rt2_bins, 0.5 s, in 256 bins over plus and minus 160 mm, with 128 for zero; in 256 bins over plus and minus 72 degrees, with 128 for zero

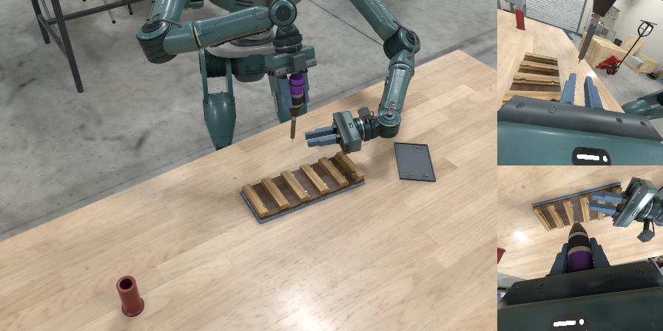R 498 -14 241, 40 11 -91, -26 97 0, 36. L 489 39 99, -7 -99 -14, -99 5 11, 17. Base. Camera 1403 -338 949, -70 16 -70, 22 98 1

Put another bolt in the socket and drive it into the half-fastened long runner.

0 162 84 92 130 122 129 255 145 173 122 174 181 161 222 128 128 128
